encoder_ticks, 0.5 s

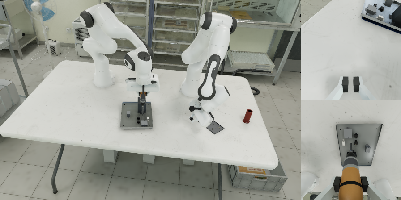R joints 1 19 44 113 -9 61 -140, 481 31 237, -15 -3 -99, 16 -99 0, 35. L joints -44 18 34 147 67 34 47, 483 355 77, 18 -63 -75, -88 -44 16, 9. Camera 1648 196 1075, -80 -8 -60, -13 99 4
2058,2269,2546,3329,1941,2743,453,35,1547,2250,2438,3717,2808,2434,2585,9

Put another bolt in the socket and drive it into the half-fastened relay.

2034,2279,2545,3363,1909,2727,337,0,1693,2203,2217,3781,2409,2238,2999,9
